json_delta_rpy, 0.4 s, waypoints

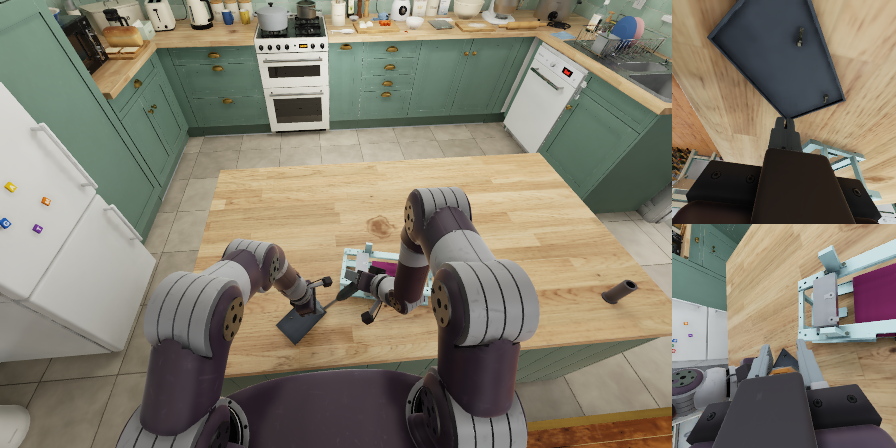R 452 -101 193, 65 42 -64, -1 -83 -56, 35. L 421 17 46, 0 -35 -94, 100 0 0, 2. Base. Camera 21 -7 955, 64 -6 -76, -9 -100 0

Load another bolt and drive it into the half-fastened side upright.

{"right": {"position": {"x": 0.0, "y": 1.5, "z": -1.5}, "rotation": {"roll": 0.2, "pitch": 0.1, "yaw": 0.0}, "grip": 0.27}, "left": {"position": {"x": -0.1, "y": 0.0, "z": 0.0}, "rotation": {"roll": 0.1, "pitch": 0.0, "yaw": 0.0}, "grip": 0.00}, "base": {"forward": 0.0, "left": 0.2, "turn_left": 0.0}}
